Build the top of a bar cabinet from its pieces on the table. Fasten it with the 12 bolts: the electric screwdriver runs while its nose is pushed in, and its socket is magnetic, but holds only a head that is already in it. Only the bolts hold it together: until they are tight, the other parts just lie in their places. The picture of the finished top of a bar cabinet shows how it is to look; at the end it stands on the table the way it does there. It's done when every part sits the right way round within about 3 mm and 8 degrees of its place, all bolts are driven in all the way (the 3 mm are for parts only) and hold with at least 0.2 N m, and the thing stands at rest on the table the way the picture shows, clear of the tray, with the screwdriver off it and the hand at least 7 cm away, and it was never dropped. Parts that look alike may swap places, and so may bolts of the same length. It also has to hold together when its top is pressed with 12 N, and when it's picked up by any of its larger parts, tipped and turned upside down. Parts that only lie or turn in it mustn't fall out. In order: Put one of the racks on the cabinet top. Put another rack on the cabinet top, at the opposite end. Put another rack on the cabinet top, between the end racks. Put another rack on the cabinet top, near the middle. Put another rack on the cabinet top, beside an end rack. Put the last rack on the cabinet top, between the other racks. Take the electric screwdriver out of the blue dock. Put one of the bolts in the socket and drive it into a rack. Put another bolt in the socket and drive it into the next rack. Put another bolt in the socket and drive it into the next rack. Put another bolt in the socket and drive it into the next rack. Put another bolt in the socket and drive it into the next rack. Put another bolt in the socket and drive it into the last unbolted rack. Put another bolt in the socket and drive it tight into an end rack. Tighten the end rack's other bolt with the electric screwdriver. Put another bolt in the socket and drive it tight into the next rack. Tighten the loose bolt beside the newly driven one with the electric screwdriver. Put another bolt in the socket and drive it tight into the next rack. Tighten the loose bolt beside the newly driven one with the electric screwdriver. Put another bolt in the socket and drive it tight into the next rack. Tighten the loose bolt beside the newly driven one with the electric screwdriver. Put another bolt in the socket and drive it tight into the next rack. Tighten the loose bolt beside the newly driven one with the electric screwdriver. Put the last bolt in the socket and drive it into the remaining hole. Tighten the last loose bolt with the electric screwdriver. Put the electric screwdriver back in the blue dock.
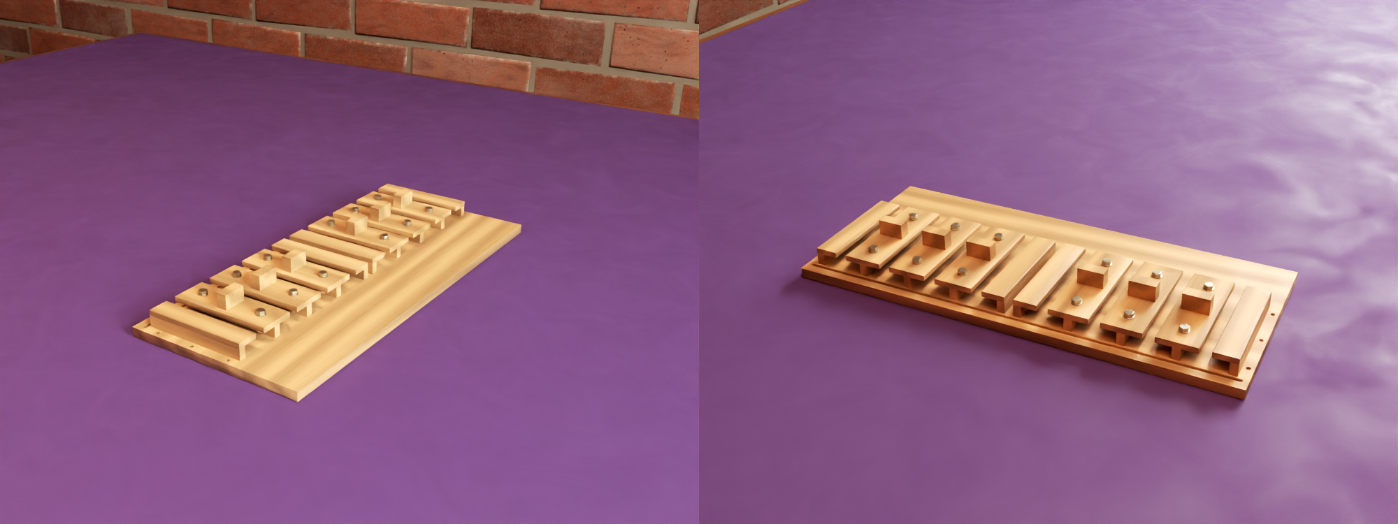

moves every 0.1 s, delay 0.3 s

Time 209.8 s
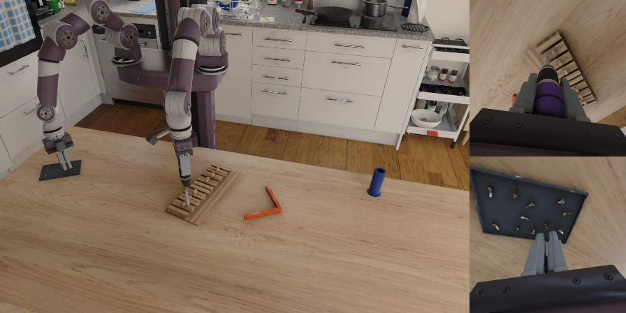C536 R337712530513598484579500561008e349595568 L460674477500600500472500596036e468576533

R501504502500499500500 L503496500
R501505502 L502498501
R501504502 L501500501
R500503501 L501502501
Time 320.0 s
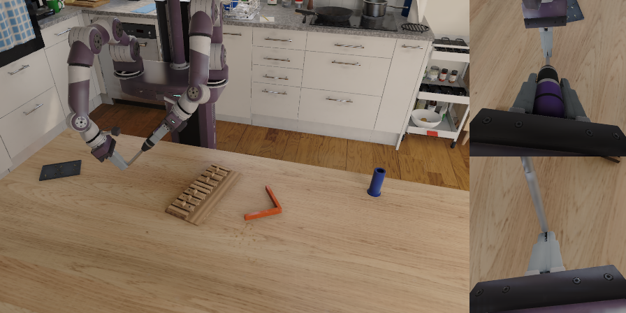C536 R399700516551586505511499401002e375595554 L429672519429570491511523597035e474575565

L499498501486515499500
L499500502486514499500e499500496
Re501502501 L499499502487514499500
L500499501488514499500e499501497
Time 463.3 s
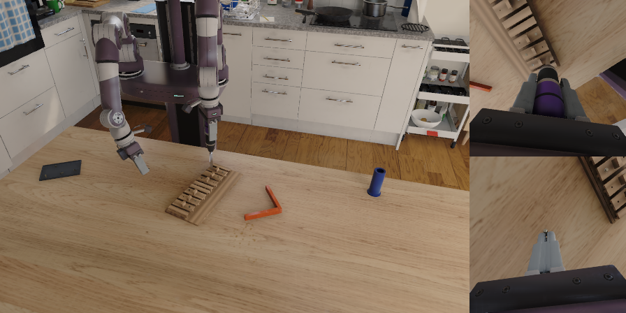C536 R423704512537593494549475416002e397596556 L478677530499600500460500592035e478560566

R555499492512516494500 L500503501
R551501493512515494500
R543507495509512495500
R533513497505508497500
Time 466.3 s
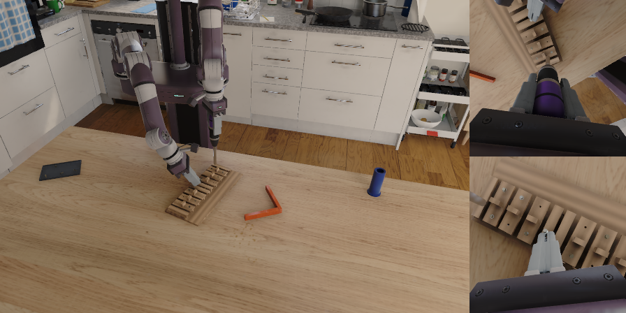C536 R466712506550586504510499400002e416616551 L484669529499600499453500588035e480556571

L509498498
L504498499500499499500
L501498500
hold
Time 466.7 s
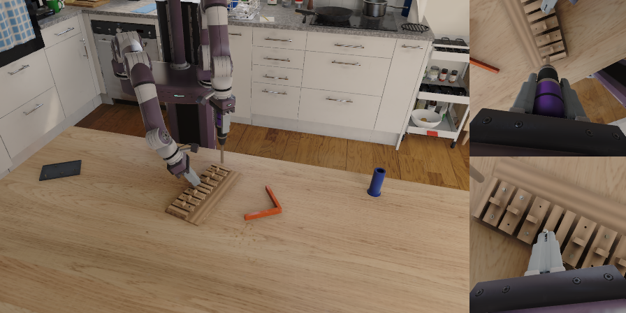C536 R466712506550586504510499400002e416616551 L490667527499600500448500585035e482556571

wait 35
L499499500
L499502499
L498506498
L497510496
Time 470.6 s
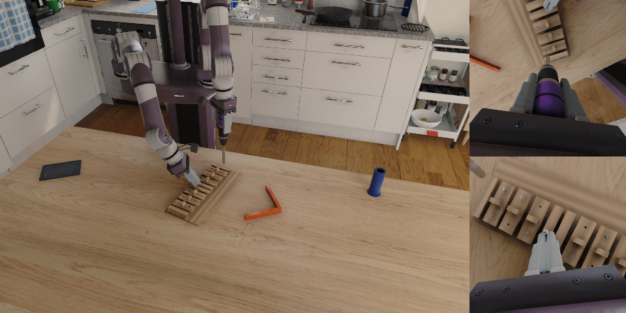C536 R466712506550586504510499400002e416616551 L490667527500600500447500585035e482556571

L496512494
L496511495
L497508497
L498504499
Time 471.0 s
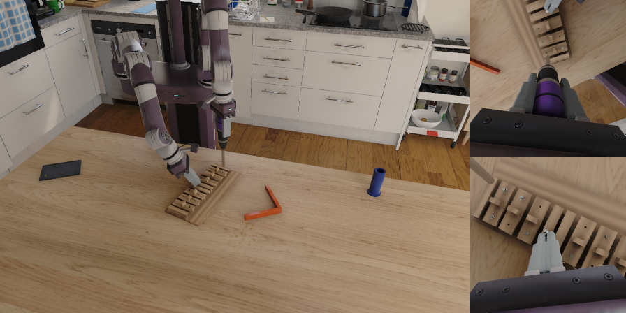C536 R466712506550586504510499400002e416616551 L489672525500600500447500585035e483559566

L499501500
L499500500
hold
L499499501
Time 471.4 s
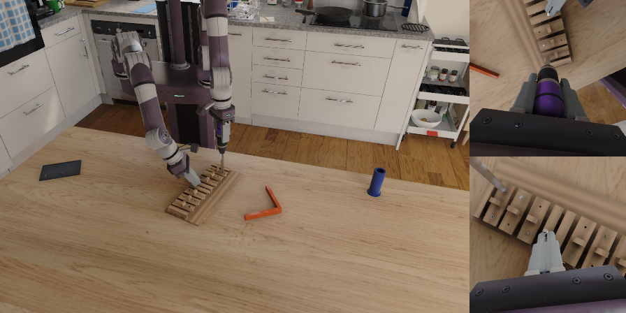C536 R466712506550586504510499400002e416616551 L489675524500600500447500585035e483561564

hold
L499498500
L500498499
L501498500
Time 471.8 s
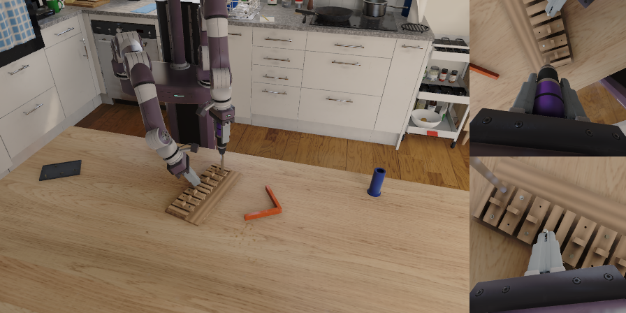C536 R466712506550586504510499400002e416616551 L489675524500600500447500585035e483561563

L501499501
L499499502
hold
hold
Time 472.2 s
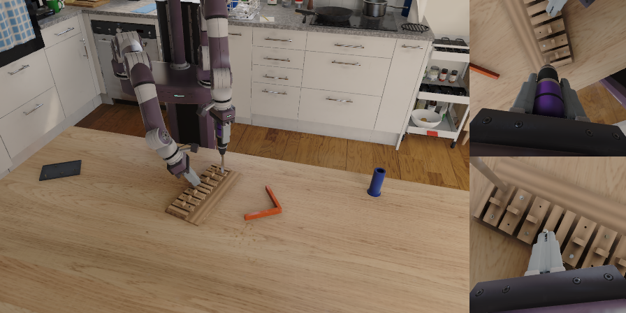C536 R466712506550586504510499400002e416616551 L489675524500600500447500585035e483561563

L498499501
hold
L499499500
hold
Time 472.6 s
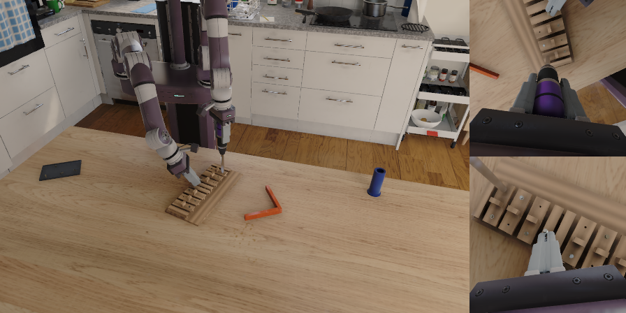C536 R466712506550586504510499400002e416616551 L489676524500600500447500585035e483561563

L500500500
L500502501
L500505501
L500506500
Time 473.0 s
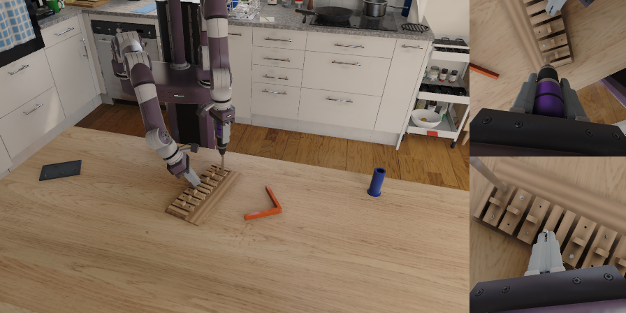C536 R466712506550586504510499400002e416616551 L489676524500600500448500585035e483561563

L499504500
hold
L499503501
hold
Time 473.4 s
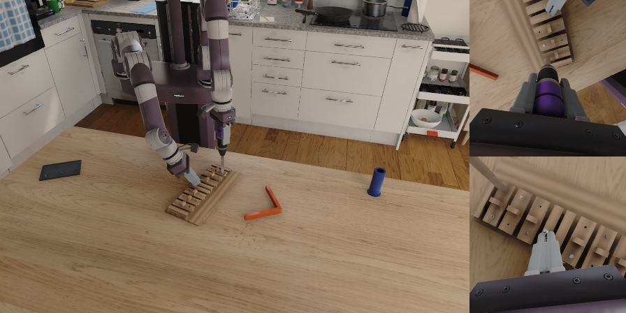C536 R466712506550586504510499400002e416616551 L489677524499600500447500585035e483562562

hold
L499503500
hold
hold
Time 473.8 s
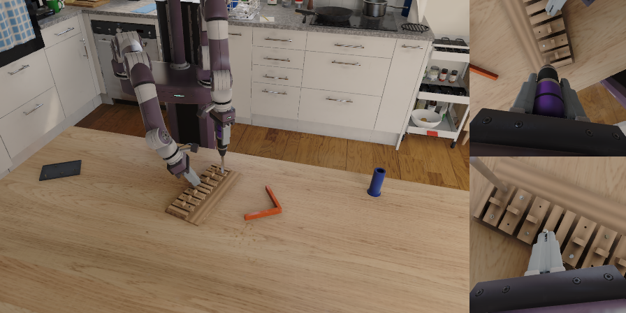C536 R466712506550586504510499400002e416616551 L489677524500600500447500585035e483562562

hold
hold
hold
hold
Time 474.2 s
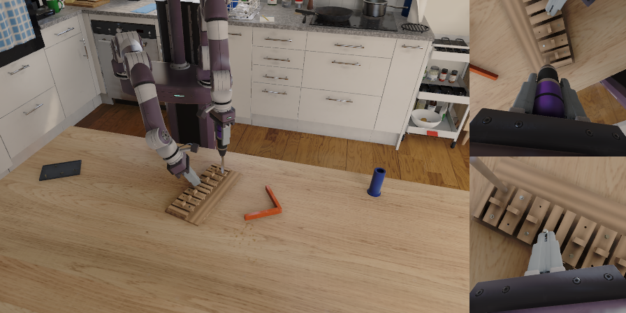C536 R466712506550586504510499400002e416616551 L489677524500600500447500585035e483562562

L499503501
hold
hold
hold
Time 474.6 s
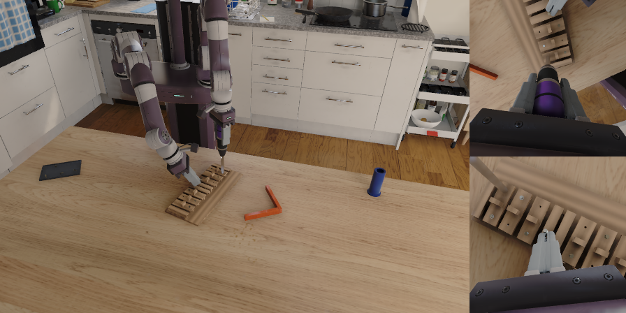C536 R466712506550586504510499400002e416616551 L489677524500600500447500585035e483562562

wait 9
L499502500
L499498500
L498492500
L495485500499501502500
L490479499499503504500
L485479500499504507500
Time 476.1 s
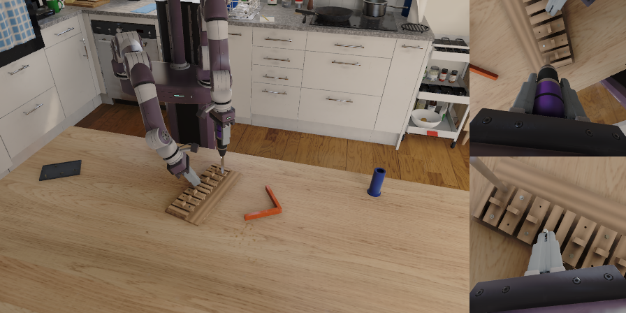C536 R466712506550586504510499400002e416616551 L489676524500600500447500585035e483561563

L482483499499504508500
R499503501 L483488499499504508500
R498500501 L484492500499504507500
R493491501500500501500 L483494500498504508500
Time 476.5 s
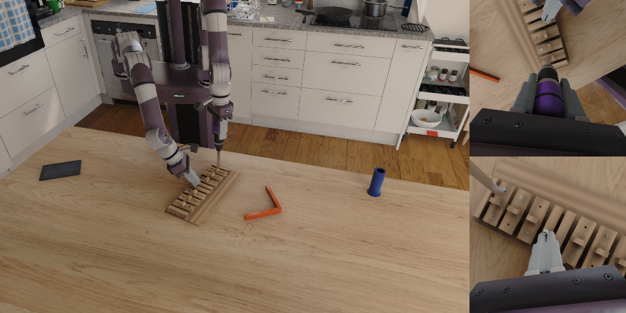C536 R466712506550586504510499400002e416616551 L484670523493600499451498587035e482558568

R485483501 L480494501498505508500
R478480503500500502500 L478494501498505509500
R472483505500499503500 L476494501497506510500
R464487506500499504500 L475495501497506511500
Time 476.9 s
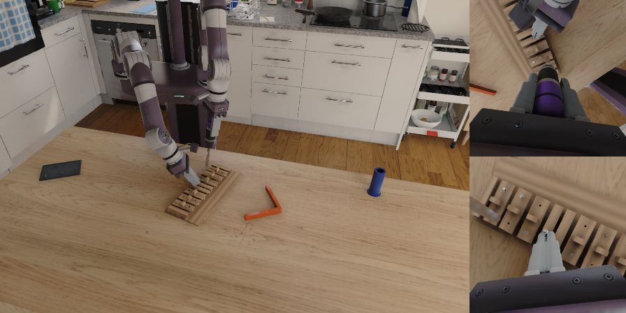C536 R464710506550587504509499400002e414612552 L477667522482598498457494590035e481557569

R457491507500499505500 L474495500497506511500
R450495508500500506500 L472496499496506512500
R447498508500500506500 L471497499496506512500
R446499509500499507500 L471498499496506512500
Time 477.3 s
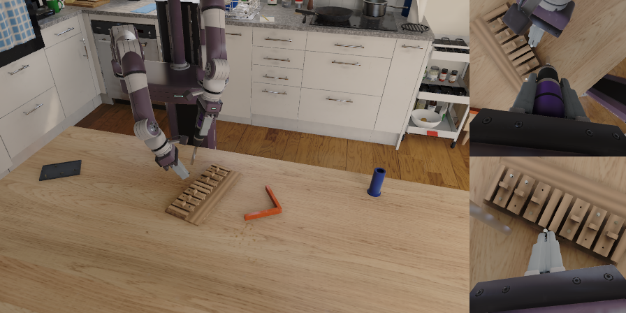C536 R451703507546589504510499400002e407603552 L468666523468595496465492593035e481558569

R446499509500499507500 L470498499495506512500
R445499508499500507500 L469498499494506512500
R446499508499500507500 L469498500494506512500
R448499509500499507500 L470500501495506512500
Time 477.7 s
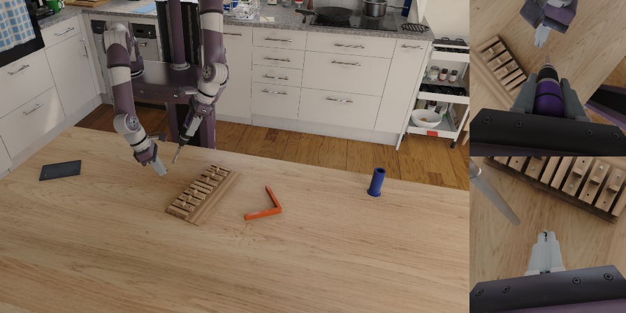C536 R429702510539592503510499401002e397596553 L456666521453588495475492597035e480560567

R451499509500499506500 L471502500495505511500
R458499507500500506500 L471504499496504510500
R467498506500500505500 L473506499496503508500
R477498505 L478506499497502506500
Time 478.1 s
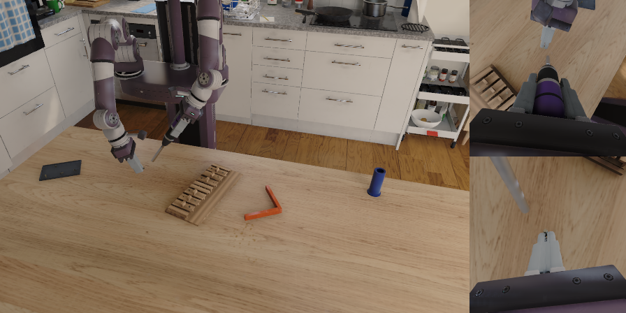C536 R408702513531595502511499401002e387592555 L443666521438578493484496599035e478564564

R485499503500500502500 L483505499498502504500
R492500502 L489505500
L493504500499500501500
R500499501
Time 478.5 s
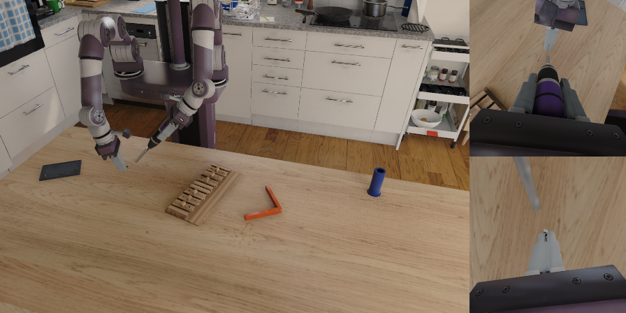C536 R395702515526597502511499401002e382590556 L432670520431572492488500599035e475569560

hold
hold
hold
L500498501500500501500
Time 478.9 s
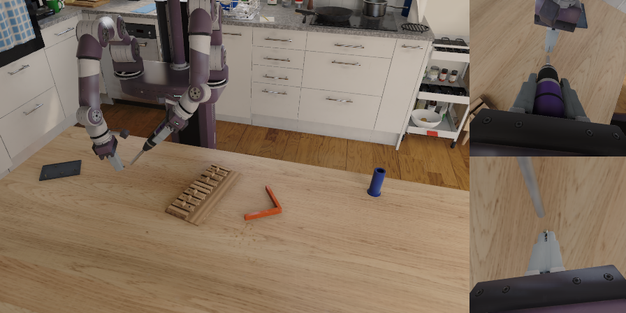C536 R394702515525597502511499401002e382590556 L430671519430571492489500599035e474570559

hold
hold
hold
hold
hold
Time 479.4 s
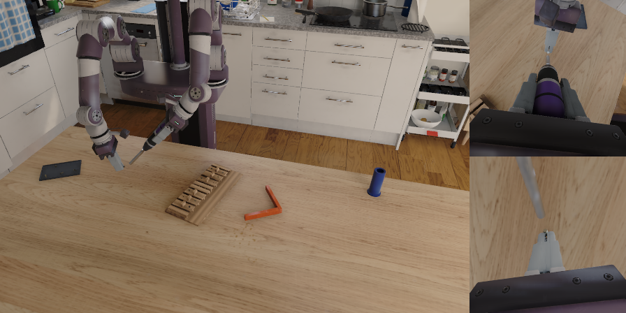C536 R394702515525597502511499401002e382590556 L430671519430571492489500599035e474570559

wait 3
R505498502
R512495504
R514494504
R509495502
R505496501
R503496501
R502497501
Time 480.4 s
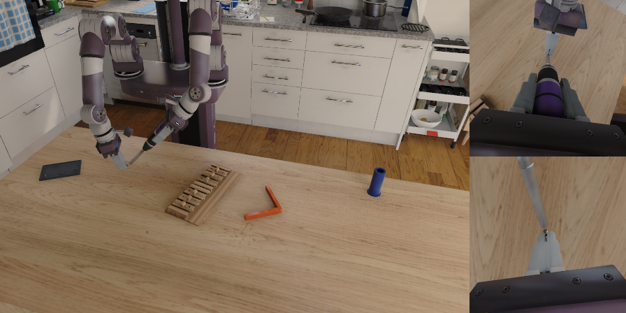C536 R398700516525597502511499401002e385589557 L430671519430571492489500599035e474570559

R502499501
R502499502
R500498503
R498497503
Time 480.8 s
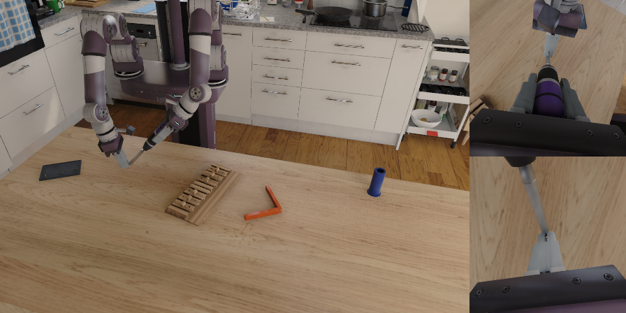C536 R400700516525597502511499401002e385588557 L430671519430571492489500599035e474570559

R498496501
R499496499
R500497497
R502499498
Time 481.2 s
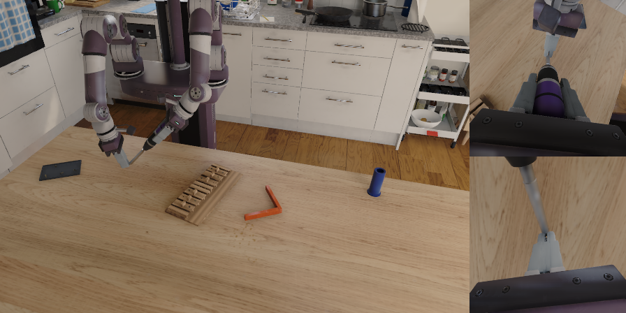C536 R399699517525597502511499401002e385588557 L430671520429570493489500599035e474570559

R503500500
R502500502
R501500503
R500499503
